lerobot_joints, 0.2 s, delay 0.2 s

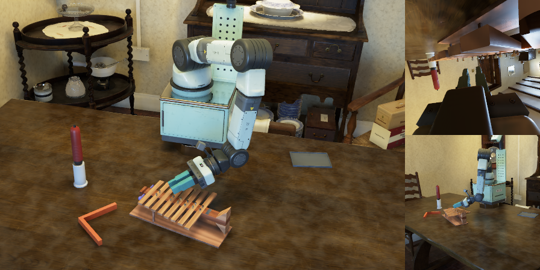R joints -44 65 -9 117 -86 61 -2, 423 15 99, 54 -77 -36, 81 59 -6, 17. Camera 1684 339 1072, -84 -16 -51, -21 98 4
{"j1.pos": -43.7, "j2.pos": 65.1, "j3.pos": -9.1, "j4.pos": 117.3, "j5.pos": -86.2, "j6.pos": 61.1, "j7.pos": -1.6, "grip.pos": 18}

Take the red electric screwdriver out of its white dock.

{"j1.pos": -33.7, "j2.pos": 51.6, "j3.pos": -6.4, "j4.pos": 116.8, "j5.pos": -69.8, "j6.pos": 58.8, "j7.pos": -17.4, "grip.pos": 42}
